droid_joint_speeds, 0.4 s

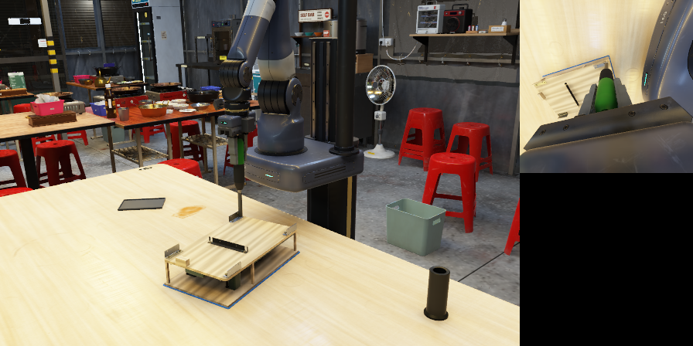R joints -20 11 130 -1 39 92, 272 78 1000, 1 -1 -100, -95 -32 0, 30. Torso joints 588. Base. Camera 979 1099 1332, -58 -76 -29, -79 61 -3

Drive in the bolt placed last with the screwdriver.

[0.01, 0.00, 0.01, 0.00, -0.01, -0.01, 1.00, 0.000, 0.000, 0.000, 0.000]
